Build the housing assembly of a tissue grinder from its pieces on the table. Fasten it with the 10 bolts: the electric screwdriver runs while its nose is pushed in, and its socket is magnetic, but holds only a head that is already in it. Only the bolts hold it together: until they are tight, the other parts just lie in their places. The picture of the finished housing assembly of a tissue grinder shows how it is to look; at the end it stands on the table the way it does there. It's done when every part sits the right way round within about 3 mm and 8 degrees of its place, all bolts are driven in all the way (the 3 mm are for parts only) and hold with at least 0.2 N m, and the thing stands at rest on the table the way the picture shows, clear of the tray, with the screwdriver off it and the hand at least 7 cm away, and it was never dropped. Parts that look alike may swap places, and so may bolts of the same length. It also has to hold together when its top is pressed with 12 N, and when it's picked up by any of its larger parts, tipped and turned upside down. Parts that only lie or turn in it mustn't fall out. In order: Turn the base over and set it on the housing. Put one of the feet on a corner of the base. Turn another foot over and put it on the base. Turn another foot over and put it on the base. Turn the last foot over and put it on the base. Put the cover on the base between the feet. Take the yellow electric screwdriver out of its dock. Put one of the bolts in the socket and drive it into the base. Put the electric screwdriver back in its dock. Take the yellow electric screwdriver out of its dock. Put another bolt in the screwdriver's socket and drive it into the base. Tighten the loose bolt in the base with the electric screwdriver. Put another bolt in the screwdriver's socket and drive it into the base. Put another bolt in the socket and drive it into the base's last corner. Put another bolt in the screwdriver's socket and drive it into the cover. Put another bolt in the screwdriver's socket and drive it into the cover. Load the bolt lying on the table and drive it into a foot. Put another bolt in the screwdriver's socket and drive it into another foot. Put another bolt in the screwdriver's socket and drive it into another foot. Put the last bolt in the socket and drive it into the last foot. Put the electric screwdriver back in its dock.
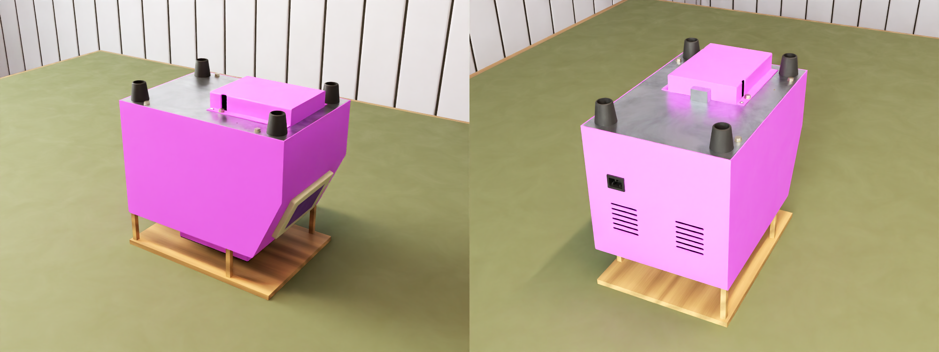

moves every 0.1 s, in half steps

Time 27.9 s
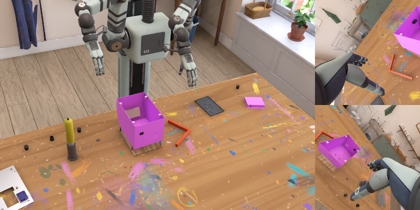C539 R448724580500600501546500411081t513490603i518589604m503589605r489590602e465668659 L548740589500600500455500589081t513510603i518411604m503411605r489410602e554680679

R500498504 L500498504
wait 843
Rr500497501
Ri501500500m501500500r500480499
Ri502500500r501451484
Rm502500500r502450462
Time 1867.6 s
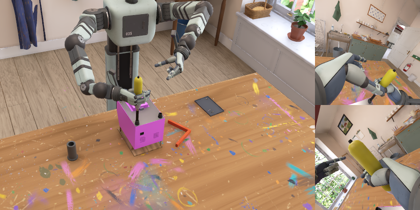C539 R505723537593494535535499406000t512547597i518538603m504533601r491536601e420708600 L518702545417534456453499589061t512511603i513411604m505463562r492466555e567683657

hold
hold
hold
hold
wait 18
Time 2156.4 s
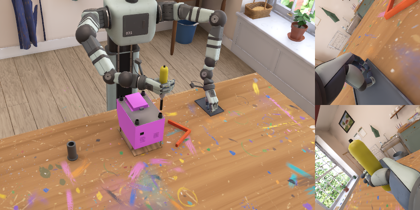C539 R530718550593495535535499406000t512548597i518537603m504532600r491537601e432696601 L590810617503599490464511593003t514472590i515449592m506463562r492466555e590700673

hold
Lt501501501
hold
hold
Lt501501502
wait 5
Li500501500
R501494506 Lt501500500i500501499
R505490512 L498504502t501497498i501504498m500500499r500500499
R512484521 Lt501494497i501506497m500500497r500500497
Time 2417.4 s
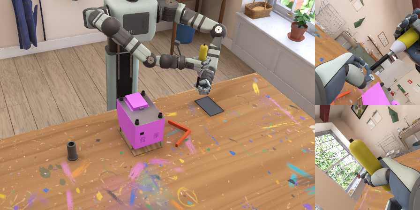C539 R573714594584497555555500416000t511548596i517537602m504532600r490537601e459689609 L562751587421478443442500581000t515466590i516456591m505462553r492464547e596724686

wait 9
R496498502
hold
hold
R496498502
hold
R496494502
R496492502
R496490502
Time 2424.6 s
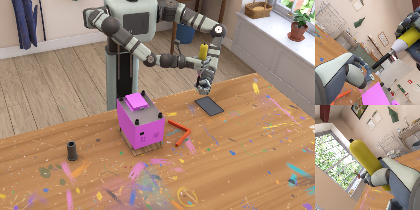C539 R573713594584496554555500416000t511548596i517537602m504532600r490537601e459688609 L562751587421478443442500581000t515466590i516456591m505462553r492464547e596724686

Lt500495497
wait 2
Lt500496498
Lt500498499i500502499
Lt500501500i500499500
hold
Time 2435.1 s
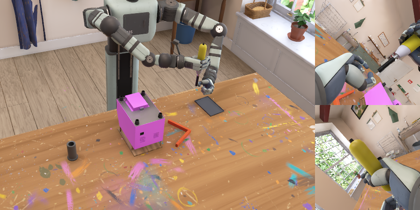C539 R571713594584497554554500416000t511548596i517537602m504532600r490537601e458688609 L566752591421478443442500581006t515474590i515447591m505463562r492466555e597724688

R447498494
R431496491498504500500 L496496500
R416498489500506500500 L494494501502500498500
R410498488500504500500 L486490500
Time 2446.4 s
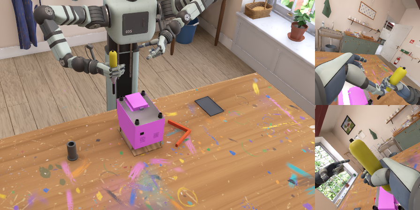C539 R476719576593496535535498406000t511548596i517537602m504532600r490537601e383685621 L499702582412534467465500594061t513511603i512411604m505463562r492466555e576668674

hold
hold
hold
hold
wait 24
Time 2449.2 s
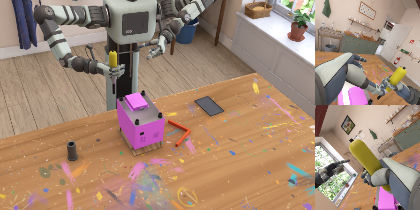C539 R476719576593496535535498406000t511548596i517537602m504532600r490537601e383685621 L499702582412534467465500594061t513511603i512411604m505463562r492466555e576668674

hold
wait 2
R507498505
R513498507
R521498508
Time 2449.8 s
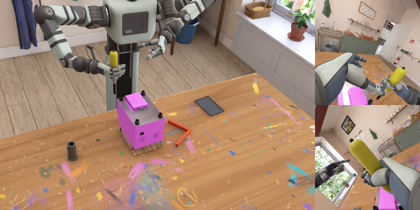C539 R477719576593496536535498407000t511548596i517537602m504532600r490537601e384685620 L498702582412534467465500594061t513511603i512411604m505463562r492466555e576668674

R525498507
R527498507
R525500507
R521504508
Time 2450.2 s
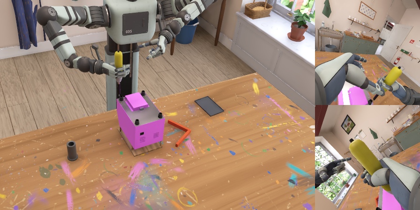C539 R482719577593496536536498407000t511548596i517537602m504532600r490537601e387685618 L499702582412534467465500594061t513511603i512411604m505463562r492466555e576668674

R515508506
R507510505
R502508504
R500506504
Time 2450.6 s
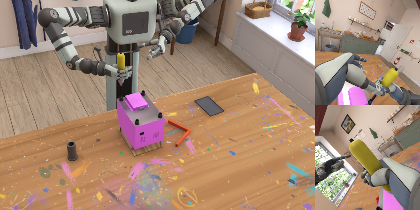C539 R484722577593496535535498406000t511548596i517537602m504532600r490537601e389686616 L499702582412534467465500594061t513511603i512411604m505463562r492466555e576668674

R500504504
R502502504
R502502504
hold
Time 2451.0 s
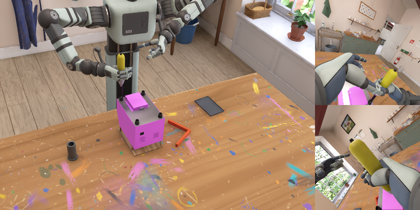C539 R484723577593496535535498406000t511548596i517537602m504532600r490537601e389687616 L499702582412534467465500594061t513511603i512411604m505463562r492466555e576668674

hold
hold
hold
hold
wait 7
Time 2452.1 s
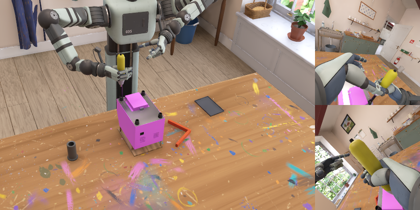C539 R484723577593496535535498406000t511548596i517537602m504532600r490537601e389687616 L499702582412534467465500594061t513511603i512411604m505463562r492466555e576668674

hold
hold
hold
hold
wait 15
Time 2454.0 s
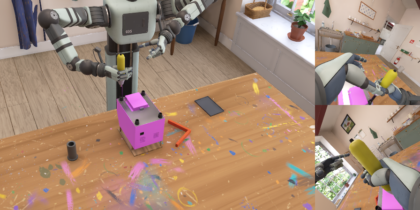C539 R484723577593496535535498406000t511548596i517537602m504532600r490537601e389687616 L499702582412534467465500594061t513511603i512411604m505463562r492466555e576668674

hold
hold
hold
hold
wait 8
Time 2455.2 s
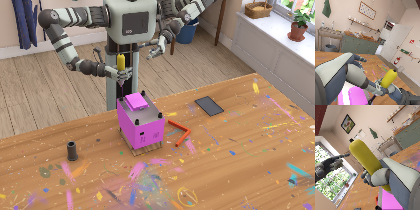C539 R484723577593496535535498406000t511548596i517537602m504532600r490537601e389687616 L499702582412534467465500594061t513511603i512411604m505463562r492466555e576668674

hold
hold
hold
hold
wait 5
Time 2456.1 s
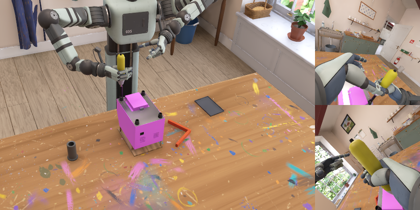C539 R484723577593496535535498406000t511548596i517537602m504532600r490537601e389687616 L499702582412534467465500594061t513511603i512411604m505463562r492466555e576668674

hold
hold
hold
hold
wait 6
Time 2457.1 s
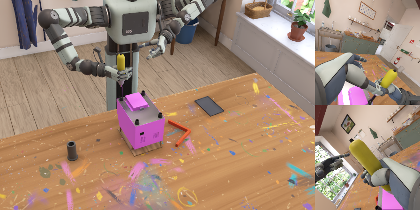C539 R484723577593496535535498406000t511548596i517537602m504532600r490537601e389687616 L499702582412534467465500594061t513511603i512411604m505463562r492466555e576668674

hold
hold
hold
hold
hold
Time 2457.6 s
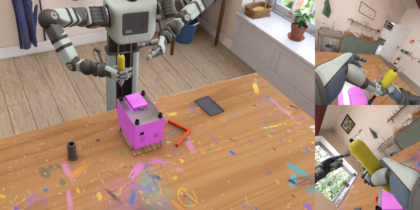C539 R484723577593496535535498406000t511548596i517537602m504532600r490537601e389687616 L499702582412534467465500594061t513511603i512411604m505463562r492466555e576668674

hold
hold
hold
hold
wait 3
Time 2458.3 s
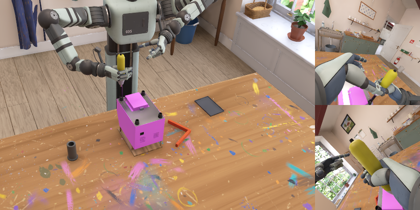C539 R484723577593496535535498406000t511548596i517537602m504532600r490537601e389687616 L499702582412534467465500594061t513511603i512411604m505463562r492466555e576668674

hold
hold
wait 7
R500498504
R500500504
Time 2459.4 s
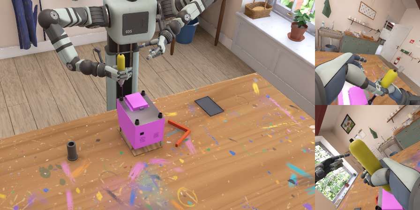C539 R484723577593496535535498406000t511548596i517537602m504532600r490537601e389687616 L499702582412534467465500594061t513511603i512411604m505463562r492466555e576668674

hold
R502498502
R502500502
hold
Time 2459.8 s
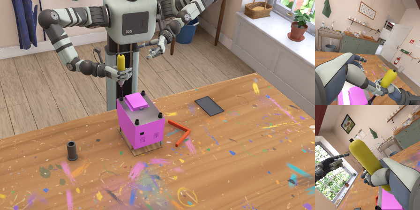C539 R484723577593496535535498406000t511548596i517537602m504532600r490537601e390687615 L499702582412534467465500594061t513511603i512411604m505463562r492466555e576668674

hold
hold
R502498502
R502498500
hold
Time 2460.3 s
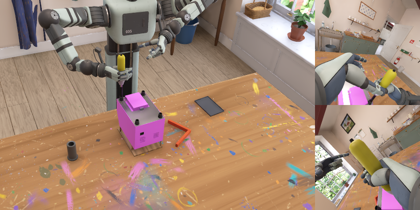C539 R485723577593497535535499406000t511548596i517537602m504532600r490537601e390687615 L499702582412534467465500594061t513511603i512411604m505463562r492466555e576668673

R500496504
R501496508
R499496508
hold
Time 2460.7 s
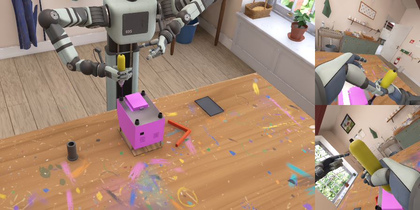C539 R484723578593496535535499406000t511548596i517537602m504532600r490537601e389687615 L499702582412534467465500594061t513511603i512411604m505463562r492466555e576668673

R501498506
hold
hold
R502498502
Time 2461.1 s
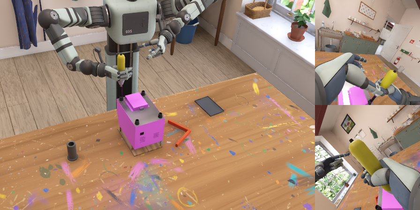C539 R484723578593496535535498406000t511548596i517537602m504532600r490537601e389687615 L499702582412534467465500594061t513511603i512411604m505463562r492466555e576668674

R502498498
hold
R502498500
hold
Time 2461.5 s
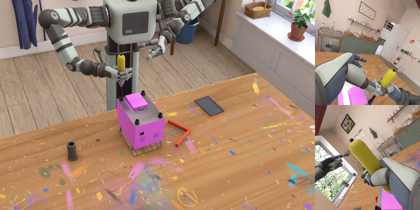C539 R485723577593496535535498407000t511548596i517537602m504532600r490537600e390687615 L499702582412534467465500594061t513511603i512411604m505463562r492466555e576668674

R500496504
R499498506
R499498506
R499496508
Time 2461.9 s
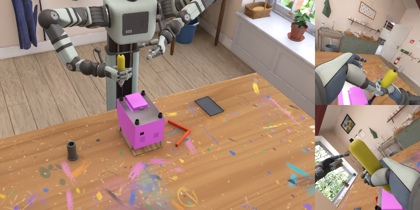C539 R484723577593496535535498406000t511548596i517537602m504532600r490537601e389687615 L499702582412534467465500594061t513511603i512411604m505463562r492466555e576668674

R499498508
hold
R500496502
R502498500
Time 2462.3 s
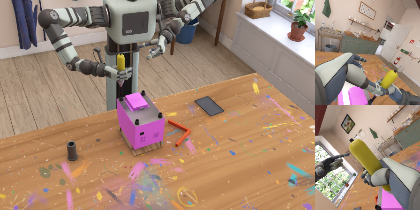C539 R484723578593496535535498406000t511548596i517537602m504532600r490537601e389687616 L499702582412534467465500594061t513511603i512411604m505463562r492466555e576668674

R502498498
hold
R502498502
hold
R502496504
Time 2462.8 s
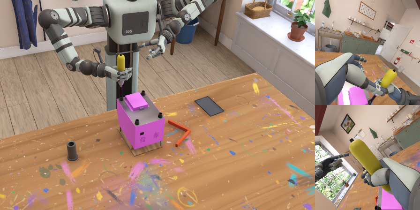C539 R484723577593496535535499406000t511548596i517537602m504532600r490537601e389687615 L499702582412534467465500594061t513511603i512411604m505463562r492466555e576668674

R501496506
hold
hold
hold
hold
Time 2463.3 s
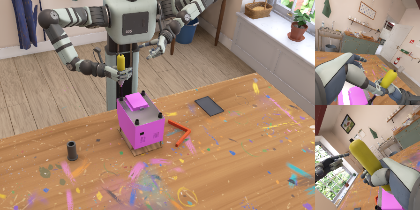C539 R484723577593496535535498406000t511548596i517537602m504532600r490537601e389687616 L499702582412534467465500594061t513511603i512411604m505463562r492466555e576668674

hold
hold
hold
hold
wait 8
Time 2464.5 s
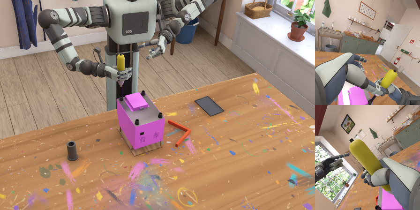C539 R484723577593496535535498406000t511548596i517537602m504532600r490537601e389687615 L499702582412534467465500594061t513511603i512411604m505463562r492466555e576668674

hold
hold
hold
hold
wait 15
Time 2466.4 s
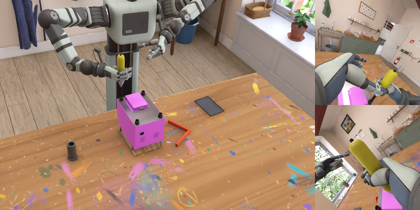C539 R484723577593496535535498406000t511548596i517537602m504532600r490537601e389687615 L499702582412534467465500594061t513511603i512411604m505463562r492466555e576668674

hold
hold
hold
hold
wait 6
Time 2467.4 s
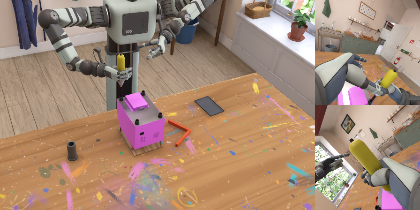C539 R484723577593496535535498406000t511548596i517537602m504532600r490537601e389687615 L499702582412534467465500594061t513511603i512411604m505463562r492466555e576668674

hold
hold
hold
hold
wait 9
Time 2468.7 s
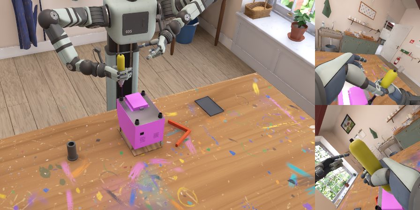C539 R484723577593496535535498406000t511548596i517537602m504532600r490537601e389687615 L499702582412534467465500594061t513511603i512411604m505463562r492466555e576668674

hold
hold
hold
hold
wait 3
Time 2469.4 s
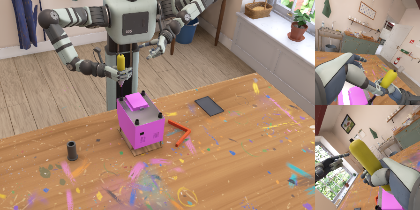C539 R484723577593496535535498406000t511548596i517537602m504532600r490537601e389687615 L499702582412534467465500594061t513511603i512411604m505463562r492466555e576668674

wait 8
Rr500499500
hold
hold
Rr501498499
Rr501497499
hold
Rr500498499
hold
hold
hold
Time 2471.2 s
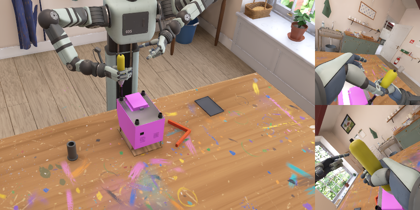C539 R484723577593496535535498406000t511548596i517537602m504532600r490536601e389687615 L499702582412534467465500594061t513511603i512411604m505463562r492466555e576668674

hold
hold
hold
hold
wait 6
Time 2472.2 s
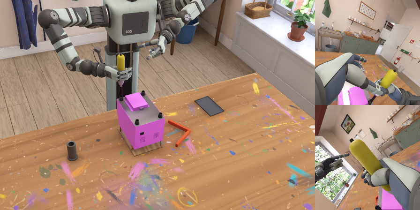C539 R484723577593496535535498406000t511548596i517537602m504532600r490536601e389687615 L499702582412534467465500594061t513511603i512411604m505463562r492466555e576668674

hold
hold
hold
hold
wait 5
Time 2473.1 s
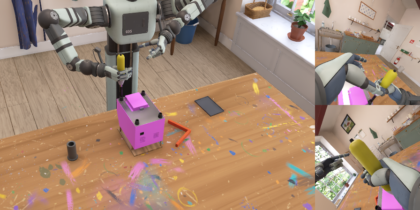C539 R484723577593496535535498406000t511548596i517537602m504532600r490536601e389687615 L499702582412534467465500594061t513511603i512411604m505463562r492466555e576668674

hold
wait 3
R502498504
hold
R502500502
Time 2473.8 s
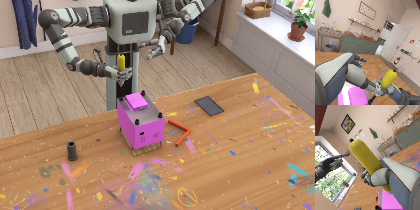C539 R484723577593496535535498406000t511548596i517537602m504532600r490536601e389687615 L499702582412534467465500594061t513511603i512411604m505463562r492466555e576668674

hold
hold
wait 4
R502498502
hold
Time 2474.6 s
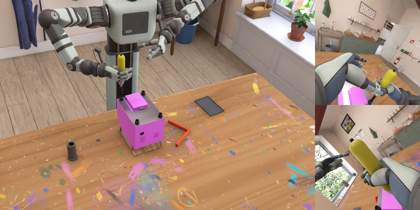C539 R485723577593497535535499406000t512548596i517537602m504532600r490536601e390687615 L499702582412534467465500594061t513511603i512411604m505463562r492466555e576668673

R502496500
R500496502
R501496506
hold
